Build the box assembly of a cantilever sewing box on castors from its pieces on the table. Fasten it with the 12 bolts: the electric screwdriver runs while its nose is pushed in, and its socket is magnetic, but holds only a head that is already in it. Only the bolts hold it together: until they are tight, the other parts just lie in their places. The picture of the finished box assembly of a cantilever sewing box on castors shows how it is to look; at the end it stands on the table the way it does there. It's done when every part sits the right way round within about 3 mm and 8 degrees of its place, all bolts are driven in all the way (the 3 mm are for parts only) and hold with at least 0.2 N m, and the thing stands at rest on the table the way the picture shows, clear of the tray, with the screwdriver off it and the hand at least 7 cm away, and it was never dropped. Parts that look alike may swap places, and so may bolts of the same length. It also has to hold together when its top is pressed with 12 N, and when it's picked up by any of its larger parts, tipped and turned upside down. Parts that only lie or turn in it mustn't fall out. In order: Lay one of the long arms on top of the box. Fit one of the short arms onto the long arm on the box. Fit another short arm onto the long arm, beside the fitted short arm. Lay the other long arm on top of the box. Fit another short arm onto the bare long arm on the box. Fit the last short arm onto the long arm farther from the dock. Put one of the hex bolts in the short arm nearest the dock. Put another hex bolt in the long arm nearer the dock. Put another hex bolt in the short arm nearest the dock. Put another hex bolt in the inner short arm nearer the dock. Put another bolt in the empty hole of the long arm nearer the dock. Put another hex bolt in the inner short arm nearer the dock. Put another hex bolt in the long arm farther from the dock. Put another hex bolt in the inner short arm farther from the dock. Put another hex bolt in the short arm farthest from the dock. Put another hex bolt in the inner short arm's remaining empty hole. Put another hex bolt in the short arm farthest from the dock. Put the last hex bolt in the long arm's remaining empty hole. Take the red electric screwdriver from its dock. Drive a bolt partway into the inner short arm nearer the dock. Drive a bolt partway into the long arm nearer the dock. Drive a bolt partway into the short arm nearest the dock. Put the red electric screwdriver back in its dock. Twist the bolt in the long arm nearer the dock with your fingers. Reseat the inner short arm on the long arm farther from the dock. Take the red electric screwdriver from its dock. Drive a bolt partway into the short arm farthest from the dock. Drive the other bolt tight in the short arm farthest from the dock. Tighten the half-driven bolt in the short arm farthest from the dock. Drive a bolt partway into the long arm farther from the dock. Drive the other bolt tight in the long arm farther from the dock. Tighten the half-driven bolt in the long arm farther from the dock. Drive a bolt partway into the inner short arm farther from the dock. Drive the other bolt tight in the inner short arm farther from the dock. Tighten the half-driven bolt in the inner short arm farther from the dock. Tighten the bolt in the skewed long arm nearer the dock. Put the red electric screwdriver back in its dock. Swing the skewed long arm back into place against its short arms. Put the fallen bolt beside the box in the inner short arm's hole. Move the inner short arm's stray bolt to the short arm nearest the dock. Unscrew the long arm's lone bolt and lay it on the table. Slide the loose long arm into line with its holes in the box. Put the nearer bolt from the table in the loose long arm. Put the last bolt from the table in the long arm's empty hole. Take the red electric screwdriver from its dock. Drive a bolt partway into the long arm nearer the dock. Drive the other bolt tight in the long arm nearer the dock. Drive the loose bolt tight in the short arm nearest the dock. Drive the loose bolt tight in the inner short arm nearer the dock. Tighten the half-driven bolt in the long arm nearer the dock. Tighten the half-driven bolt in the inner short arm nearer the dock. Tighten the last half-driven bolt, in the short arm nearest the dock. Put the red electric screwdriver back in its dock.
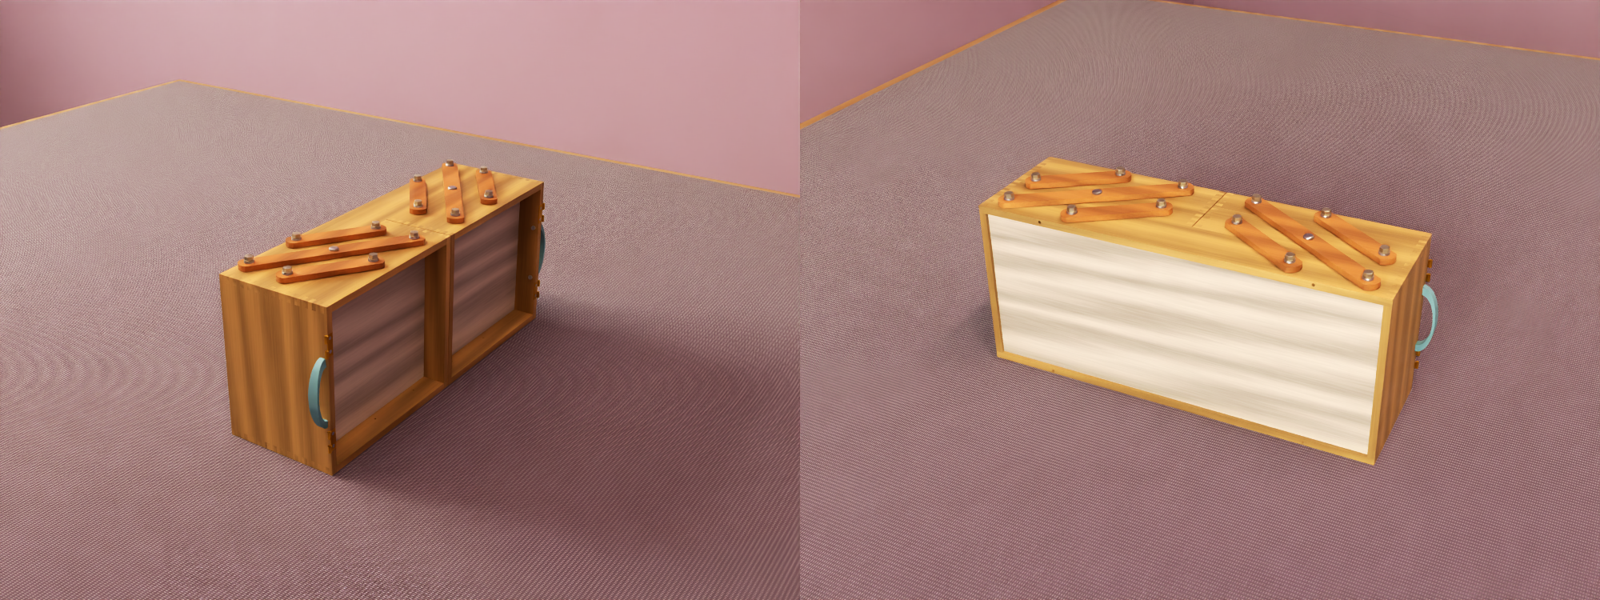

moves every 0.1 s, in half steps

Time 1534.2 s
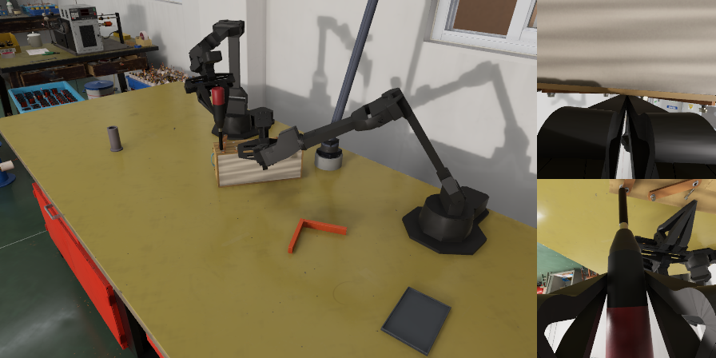C530 R467603516535571438586502551035 L497638531491540591400496492000

hold
hold
hold
hold
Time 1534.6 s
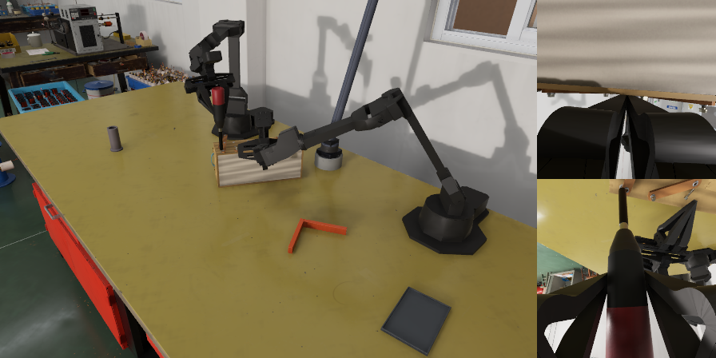C530 R467603516535571438586502551035 L497638531491540591400496492000

hold
hold
hold
hold
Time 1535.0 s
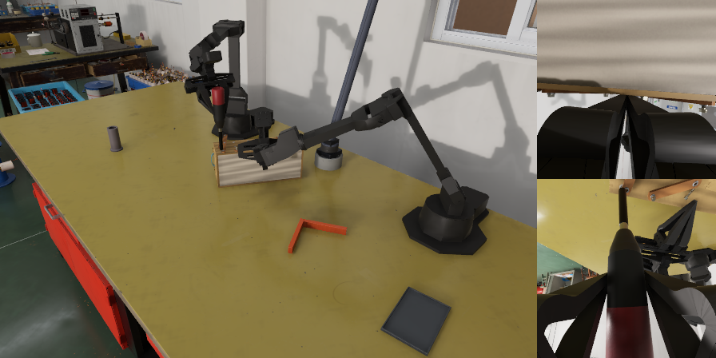C530 R467603516535571438586502551035 L497638531491540591400496492000

hold
hold
hold
hold
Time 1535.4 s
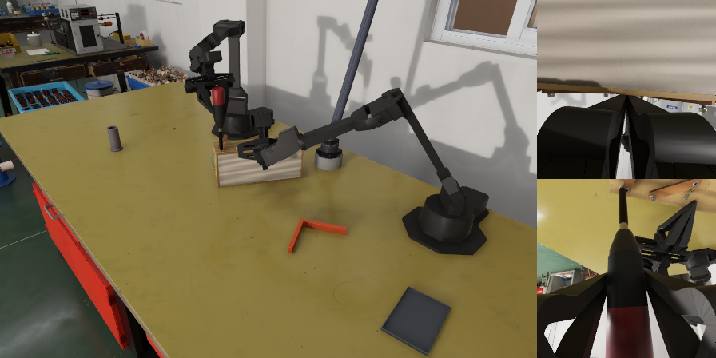C530 R467603516535571438586502551035 L497638531491540591400496492000

hold
hold
hold
hold
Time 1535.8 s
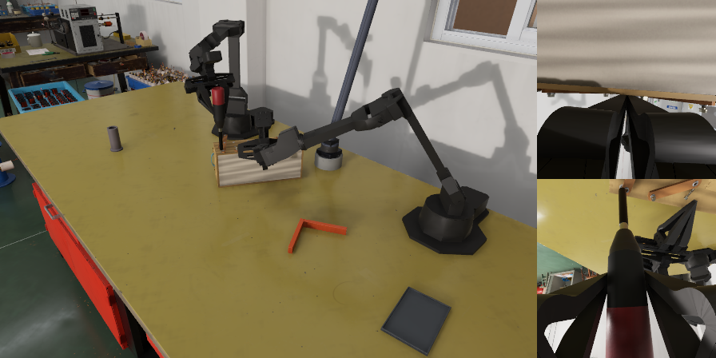C530 R467603516535571438586502551035 L497638531491540591400496492000

hold
hold
hold
hold
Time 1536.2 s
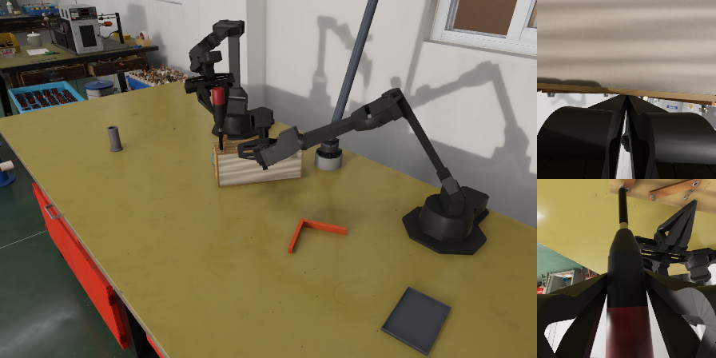C530 R467603516535571438586502551035 L497638531491540591400496492000

hold
hold
hold
hold
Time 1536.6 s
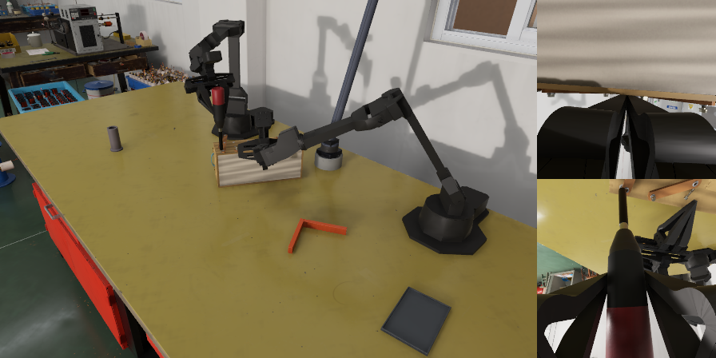C530 R467603516535571438586502551035 L497638531491540591400496492000

hold
hold
hold
hold
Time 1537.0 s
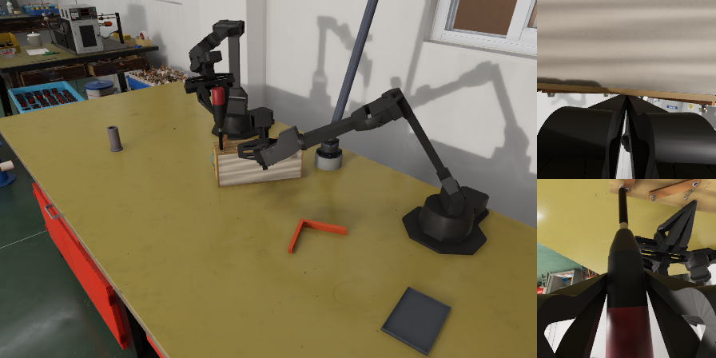C530 R467603516535571438586502551035 L497638531491540591400496492000

hold
hold
hold
hold
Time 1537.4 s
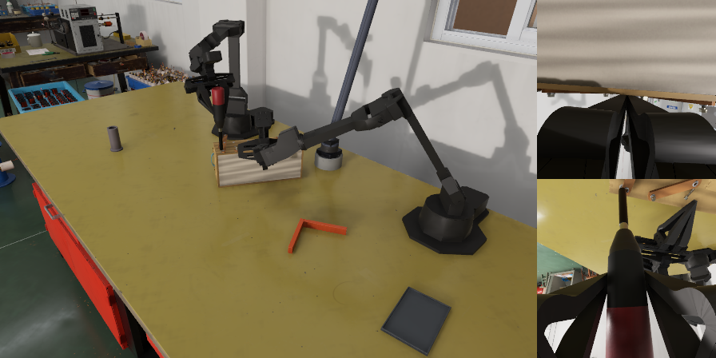C530 R467603516535571438586502551035 L497638531491540591400496492000

hold
hold
hold
hold
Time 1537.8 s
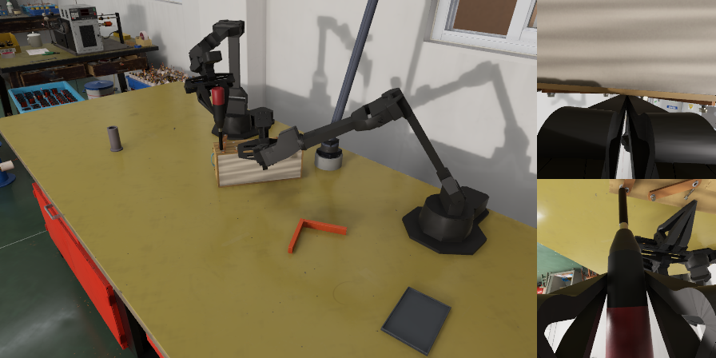C530 R467603516535571438586502551035 L497638531491540591400496492000

hold
hold
hold
hold
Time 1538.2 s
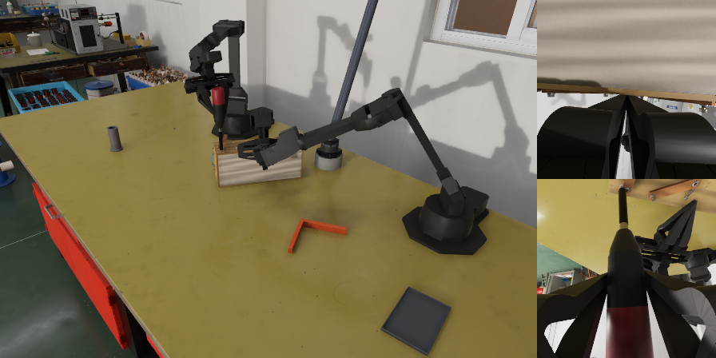C530 R467603516535571438586502551035 L497638531491540591400496492000

hold
hold
hold
R494472495
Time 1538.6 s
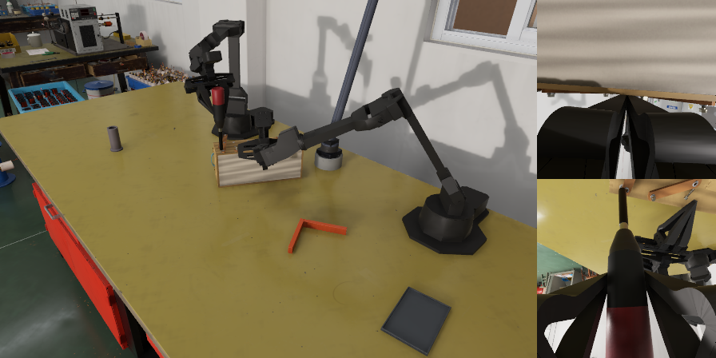C530 R467603516535571438586502551035 L497638531491540591400496492000

R498458495488502501500
R501444494487502501500
R500436496485502500500
R502428496
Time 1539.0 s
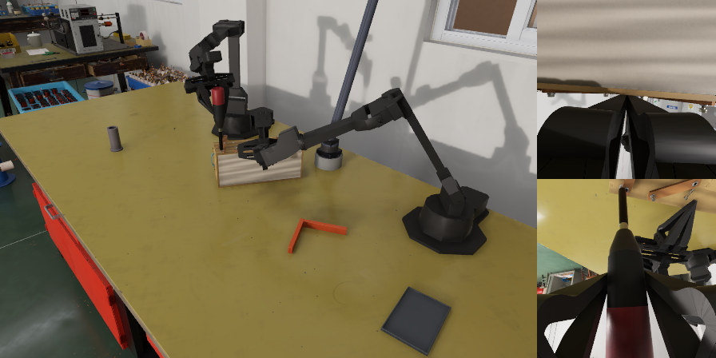C530 R467603516535571439586502551035 L497638531491540591400496492000

R502424496
R501426498
R502434501
R501438503
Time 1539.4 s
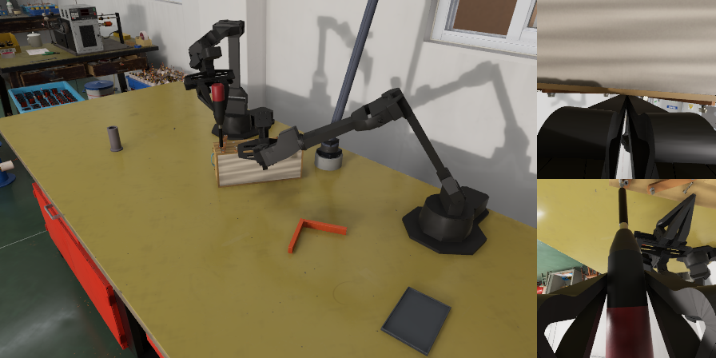C530 R467600516535570438586502551035 L497638531491540591400496492000

R501442503488500503500
hold
hold
R503446499487502501500
